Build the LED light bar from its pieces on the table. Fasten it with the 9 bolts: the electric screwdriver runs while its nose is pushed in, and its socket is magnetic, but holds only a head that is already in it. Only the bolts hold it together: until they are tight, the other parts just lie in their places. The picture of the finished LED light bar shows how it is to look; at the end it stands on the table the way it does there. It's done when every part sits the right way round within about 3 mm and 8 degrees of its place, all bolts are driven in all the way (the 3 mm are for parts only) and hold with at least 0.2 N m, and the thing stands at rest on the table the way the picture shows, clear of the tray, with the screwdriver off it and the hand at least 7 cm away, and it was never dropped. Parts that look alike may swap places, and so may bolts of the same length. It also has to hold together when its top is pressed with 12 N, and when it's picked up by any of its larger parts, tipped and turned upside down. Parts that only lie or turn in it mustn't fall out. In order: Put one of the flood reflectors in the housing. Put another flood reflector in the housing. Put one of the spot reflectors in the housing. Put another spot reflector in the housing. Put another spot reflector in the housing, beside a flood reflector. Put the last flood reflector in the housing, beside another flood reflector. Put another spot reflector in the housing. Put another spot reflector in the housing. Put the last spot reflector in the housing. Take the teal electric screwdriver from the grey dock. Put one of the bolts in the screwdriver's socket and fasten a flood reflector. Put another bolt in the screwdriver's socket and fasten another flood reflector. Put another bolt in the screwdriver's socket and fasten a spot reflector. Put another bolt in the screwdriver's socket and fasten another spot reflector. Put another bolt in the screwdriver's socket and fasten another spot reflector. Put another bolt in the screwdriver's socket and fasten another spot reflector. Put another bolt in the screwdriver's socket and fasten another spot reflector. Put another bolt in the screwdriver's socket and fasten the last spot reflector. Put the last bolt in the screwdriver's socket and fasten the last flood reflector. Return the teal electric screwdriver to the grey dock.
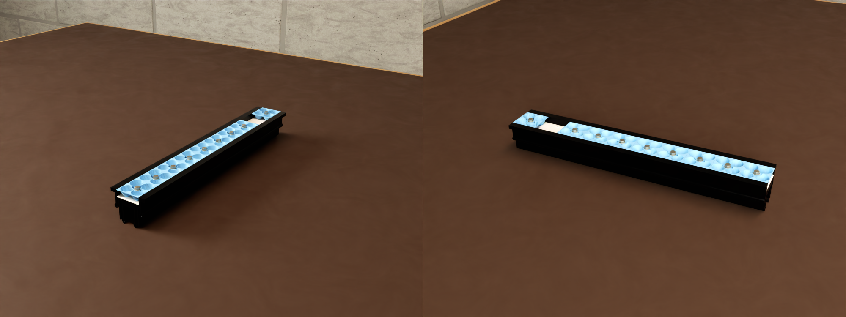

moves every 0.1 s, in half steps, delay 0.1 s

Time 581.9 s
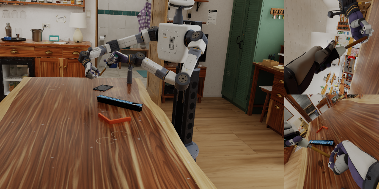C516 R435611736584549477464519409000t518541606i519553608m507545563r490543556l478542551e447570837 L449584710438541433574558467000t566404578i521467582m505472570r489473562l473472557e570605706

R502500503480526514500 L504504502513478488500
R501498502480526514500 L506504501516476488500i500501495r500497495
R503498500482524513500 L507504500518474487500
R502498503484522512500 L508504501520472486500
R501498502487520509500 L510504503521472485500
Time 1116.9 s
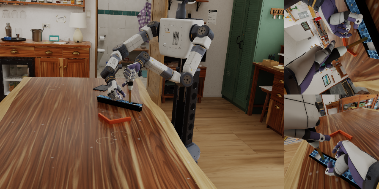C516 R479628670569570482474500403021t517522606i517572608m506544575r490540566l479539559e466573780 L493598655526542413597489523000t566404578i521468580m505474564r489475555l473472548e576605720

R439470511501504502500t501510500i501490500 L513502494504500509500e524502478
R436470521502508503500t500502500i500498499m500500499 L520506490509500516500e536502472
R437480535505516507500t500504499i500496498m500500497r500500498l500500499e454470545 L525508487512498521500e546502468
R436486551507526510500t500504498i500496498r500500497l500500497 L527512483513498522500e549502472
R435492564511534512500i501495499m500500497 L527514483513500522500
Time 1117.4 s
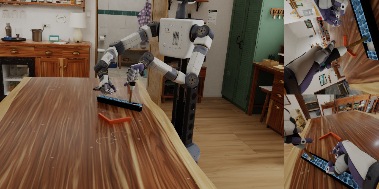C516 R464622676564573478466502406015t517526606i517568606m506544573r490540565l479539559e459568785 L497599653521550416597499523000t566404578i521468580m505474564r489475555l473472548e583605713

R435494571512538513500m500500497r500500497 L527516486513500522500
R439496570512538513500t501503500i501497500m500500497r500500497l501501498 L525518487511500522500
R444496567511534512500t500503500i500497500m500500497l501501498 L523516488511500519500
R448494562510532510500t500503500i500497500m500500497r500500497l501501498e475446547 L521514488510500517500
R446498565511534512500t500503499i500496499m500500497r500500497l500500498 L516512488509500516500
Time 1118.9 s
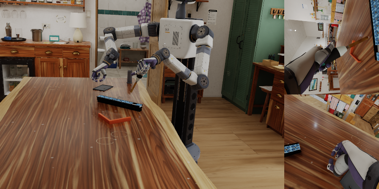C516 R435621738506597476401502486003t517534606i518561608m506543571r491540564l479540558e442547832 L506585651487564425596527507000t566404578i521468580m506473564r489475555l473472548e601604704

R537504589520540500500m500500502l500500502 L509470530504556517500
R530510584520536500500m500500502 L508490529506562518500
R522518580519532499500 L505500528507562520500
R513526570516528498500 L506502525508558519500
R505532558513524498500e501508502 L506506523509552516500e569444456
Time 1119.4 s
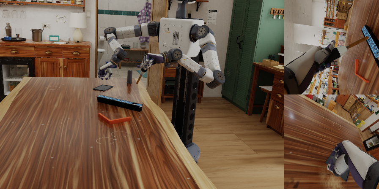C516 R440623758500599489401501515004t517533606i518561608m506543573r491540566l479540560e442548835 L505581658447562442585540465000t566404578i521468580m506473564r489475555l473472548e620596695

R499538550513522498500 L507510517508548514500e537470479
R493542545512522499500 L503524515508544514500
R493550545512522496500 L503540515506542513500
R493548535508516497500 L503554515505536511500
R492540520504510499500 L502558513506528508500
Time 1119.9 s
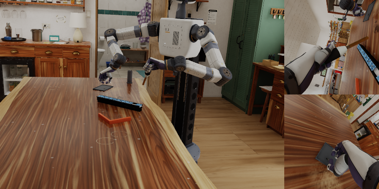C516 R439634771500600499406501534004t517533606i518561608m506543574r491540566l479540560e443551836 L506587664422556472559551437000t566404578i521468580m506473564r489475555l473472548e629591691

R497528510 L503548510506518505500
R501516504 L502534506504512502500
R501506502 L501516504
R501502502
hold
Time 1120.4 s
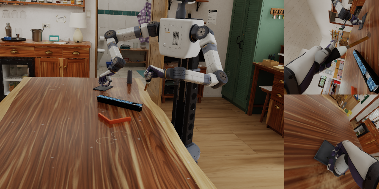C516 R439639773500600500407500537004t517533606i518561608m506543574r491540566l479540560e444554836 L506596667417554484549555432000t566404578i521468580m506473564r489475555l473472548e624597696

hold
R500500500
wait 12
R500500500
R502502496
R501504492
R501506492502500499500
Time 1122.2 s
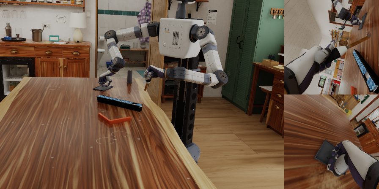C516 R439639773500600500407500537004t517533606i518561608m506543574r491540566l479540560e444554835 L506596667417554484549555432000t566404578i521468580m506473564r489475555l473472548e625596696

R500506493
hold
R499502496
R499504498
R500506500
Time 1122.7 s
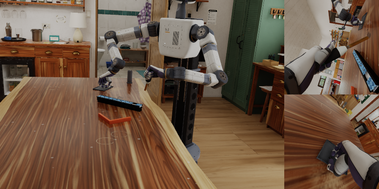C516 R439640771501600501407500537004t517533606i518561608m506543574r491540566l479540560e444555833 L506596667417554484549555432000t566404578i521468580m506473564r489475555l473472548e625596696

R501506502
R501506502
R500506500
R500506500
R500508500
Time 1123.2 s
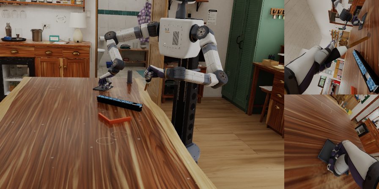C516 R439642771501600501407500537004t517533606i518561608m506543574r491540566l479540560e444556833 L506596667417554484549555432000t566404578i521468580m506473564r489475555l473472548e625596696

R501508502
R501508502
R500500500
hold
hold
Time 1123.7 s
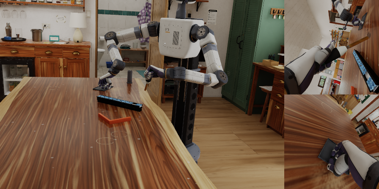C516 R439643771501600501407500537003t517534606i518561608m506543574r491540566l479540560e444557832 L506596667417554484549555432000t566404578i521468580m506473564r489475555l473472548e625596696

hold
R501500502
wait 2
R498500501t500499501
R497500502
R495498503
R493498505
R492500503
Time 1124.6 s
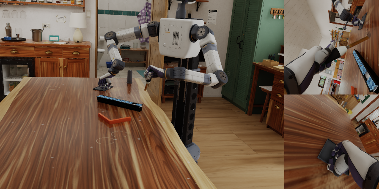C516 R439643772501600501407500537004t517533607i518561608m506543574r491540566l479540560e444556833 L506596667417554484549555432000t566404578i521468580m506473564r489475555l473472548e625596696

R491502504
R491502504
R491500504
R491500504
R489500505
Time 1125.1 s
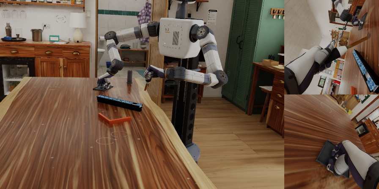C516 R436643773501600501407500537004t517533607i518561608m506543574r491540566l479540560e444556834 L506596667417554484549555432000t566404578i521468580m506473564r489475555l473472548e625596696

R490500503
R491496501
R496488501
R502478506
R511472522
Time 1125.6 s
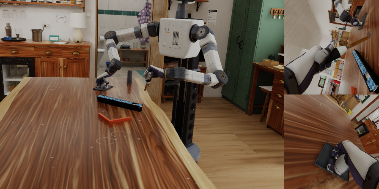C516 R434642773501600501407500537004t517533607i518561608m506543574r491540566l479540560e444555835 L506596667417554484549555432000t566404578i521468580m506473564r489475555l473472548e625596696

R514474530
R509484523
hold
R500500500
hold
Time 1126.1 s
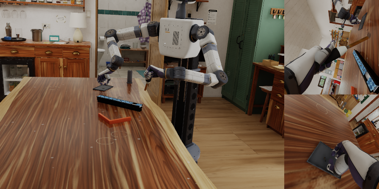C516 R436637778501600501407500537004t517533607i518561608m506543574r491540566l479540560e444553841 L506596667417554484549555432000t566404578i521468580m506473564r489475555l473472548e625596696

hold
hold
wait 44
Rt500500499
R500496500500504500500t500501500i500499500 L492496506
R500490500500510500500 L480490514
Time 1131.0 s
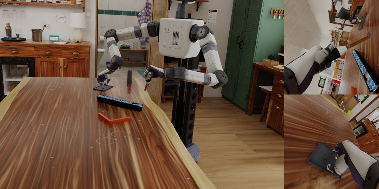C516 R436637778501600501407500537004t517533607i518561608m506543574r491540566l479540560e444553841 L506596667417554484549555432000t566404578i521468580m506473564r489475555l473472548e625596696

R500484497500522500500t500501500 L461482528
R504480495500534503500e496500473 L442476539
R505486494501544502500 L428470544
R505494494501550502500 L427468542
R508500494503554500500 L422468546
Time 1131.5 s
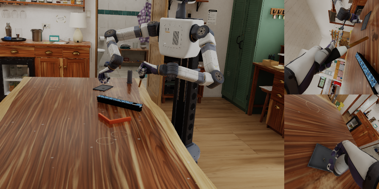C516 R437633777500600501418499557003t517534607i518560608m506543574r491540566l479540560e444553836 L494592674417554484549555432000t566404578i521468580m506473564r489475555l473472548e617596694

R510500493504554502500 L416470550
R507510493503552500500 L414470552
R505522494501548502500e504520465 L412468553
R503526498501532502500 L420466550
R502522499 L428468547
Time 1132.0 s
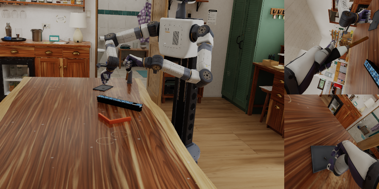C516 R439636775500600503453497588003t517534606i518560608m506543574r491540566l479540560e445559827 L472584686417554484549555432000t566404578i521468580m506473564r489475555l473472548e598595693

R500516500 L447472536
R502510499 L466482524
R502504499500500500500 L487490512
R502502499 L496496505
hold
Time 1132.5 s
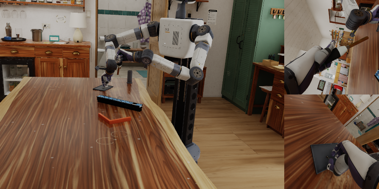C516 R439639775499600504458496591003t517534606i518560608m506543574r491540566l479540560e445561824 L459579694417554484549555432000t566404578i521468580m506473564r489475555l473472548e586592693

hold
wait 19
R498500501500498500500
R496504501500496500500
R494506499500494500500
R495506496500494500500
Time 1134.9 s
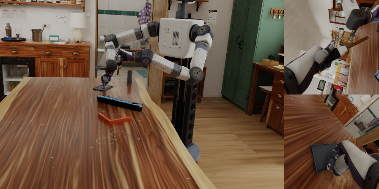C516 R438640775499600504457496590003t517534606i518560608m506543574r491540566l479540560e445561824 L459579695417554484549555432000t566404578i521468580m506473564r489475555l473472548e586592694

R496504498500494500500
R496504498
R497506500500498500500
R500508500
R501508502
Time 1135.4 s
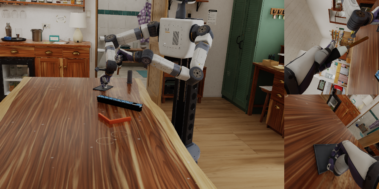C516 R437641774499600504453497588003t517534606i518560608m506543574r491540566l479540560e446561824 L459579695417554484549555432000t566404578i521468580m506473564r489475555l473472548e586592694

R501510502
R501510502
R503510500
R500500500
hold
